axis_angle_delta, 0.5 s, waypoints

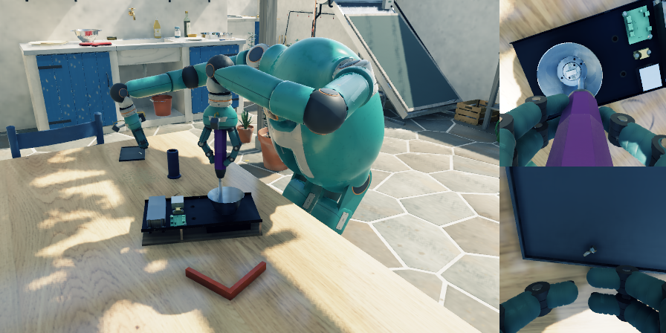R 473 -449 28, -29 11 -95, -17 -98 -6, 7, tips 0 -13 130, 12 11 131, -12 12 131. L 443 144 186, 3 2 -100, 76 -65 1, 23, tips 0 20 145, 12 -20 146, -12 -19 146. Base. Camera 892 1031 590, -48 -78 -39, -86 52 1

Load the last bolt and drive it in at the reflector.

right position: 0.3 0.0 0.3; rotation: 0.27 -0.14 0.95 35.4; gripper: 0.7; thumb: 0.0 0.0 0.0; index: 0.0 0.0 0.0; middle: 0.0 0.0 0.0
left position: 0.0 0.0 0.1; gripper: 0.8; thumb: 0.0 -1.4 -0.5; index: 0.0 1.2 -0.4; middle: 0.0 1.0 -0.3
base: 0.0 0.0 0.0
